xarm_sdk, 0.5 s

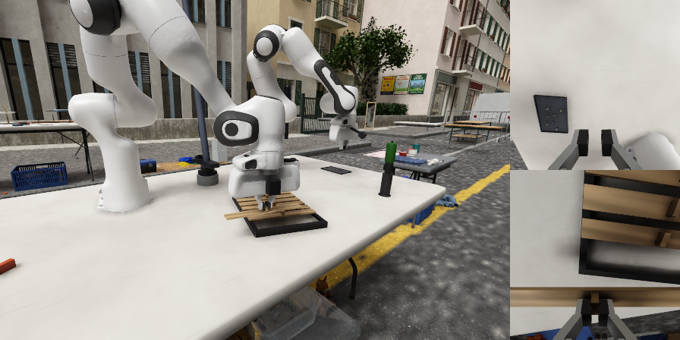R 531 -103 94, 0 0 -100, 25 97 0, 7. L 330 580 170, 0 0 -100, 1 -100 0, 14. Camera 1007 -524 355, -76 61 -25, 62 78 2
right.set_servo_cartesian([531.3, -103.2, 94.3, -179.8, -0.1, 165.6])
right.set_gripper_position(72)
left.set_servo_cartesian([330.2, 580.4, 169.5, 179.8, 0.0, 0.3])
left.set_gripper_position(146)

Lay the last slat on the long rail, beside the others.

right.set_servo_cartesian([530.8, -14.5, 66.5, -180.2, 0.0, 158.5])
right.set_gripper_position(0)
left.set_servo_cartesian([330.2, 580.4, 169.5, 179.8, 0.0, 0.2])
